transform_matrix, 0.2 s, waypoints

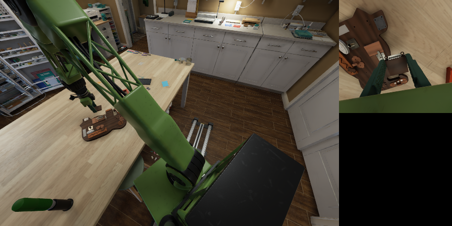R 776 206 71, 1 -1 -100, 96 -28 2, 50. Base. Camera -3 146 710, 48 -41 -78, -65 -76 0
matrix: 0.285 0.958 0.014 0.776 0.958 -0.285 -0.012 0.206 -0.008 0.017 -1.000 0.071; gripper: 0.050
base: 0.000 0.000 0.000

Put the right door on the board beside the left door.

matrix: 0.285 0.958 0.013 0.776 0.958 -0.285 -0.007 0.205 -0.003 0.014 -1.000 0.070; gripper: 0.044
base: -0.013 0.030 0.070
